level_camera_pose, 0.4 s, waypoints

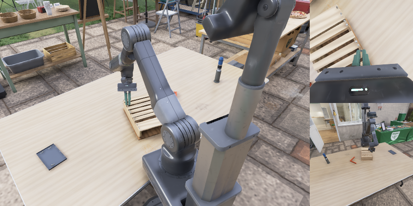R -164 766 1000, 1 88 -47, -100 2 1, 6. Base. Camera 1645, 0 61 79, 100 0 0
R459691500501588453400502501006 B500500500

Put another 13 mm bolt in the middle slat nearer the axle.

R460694500501588453400502501000
